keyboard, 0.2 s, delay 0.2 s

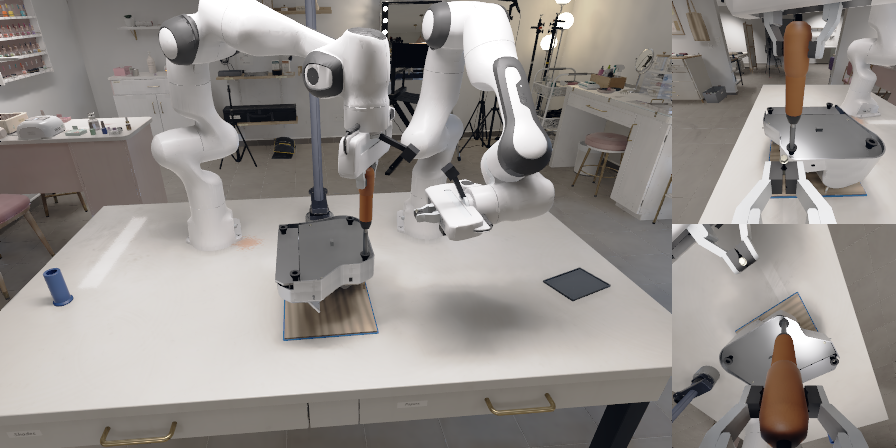R 58 324 814, 1 100 -1, -44 0 -90, 35. L 179 409 806, -99 11 -7, -7 0 100, 2. Camera 695, -1 47 88, 100 2 0

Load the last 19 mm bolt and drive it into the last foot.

R> x10 L> z2
